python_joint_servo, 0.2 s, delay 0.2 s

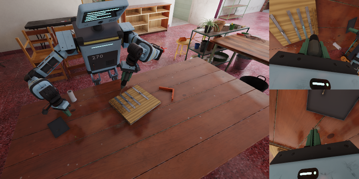R joints 65 58 -37 102 -105 93 71, 490 -365 74, 5 18 -98, -65 -74 -16, 2. L joints 105 24 -60 94 92 -99 60, 506 56 248, -8 -34 -94, -12 -93 34, 34. Torso joints 400. Base. Camera 1179 -157 766, -70 29 -66, 40 91 -3
right.servo_j([1.143, 1.018, -0.642, 1.774, -1.839, 1.622, 1.241])
right.gripper.move(0.002)
left.servo_j([1.830, 0.423, -1.044, 1.639, 1.608, -1.733, 1.054])
left.gripper.move(0.034)
torso.move(0.400)
base.move(0.000, 0.000, 0.000)

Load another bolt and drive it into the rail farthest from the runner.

right.servo_j([1.093, 1.030, -0.629, 1.897, -1.767, 1.521, 0.885])
right.gripper.move(0.000)
left.servo_j([1.741, 0.405, -0.962, 1.739, 1.686, -1.574, 1.050])
left.gripper.move(0.000)
